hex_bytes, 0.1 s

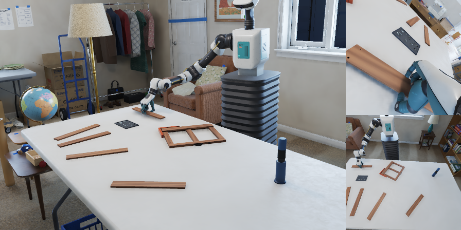R -198 680 2278, 0 100 0, -73 0 -69, 25, tips 16 20 107, 16 75 107, 6 45 62, -10 43 56, -22 42 51. Base. Camera 692, -1 29 96, 100 4 0

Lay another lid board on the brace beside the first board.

7E97EC796802801848E62800800800800800800800800800800800800800800800800800800
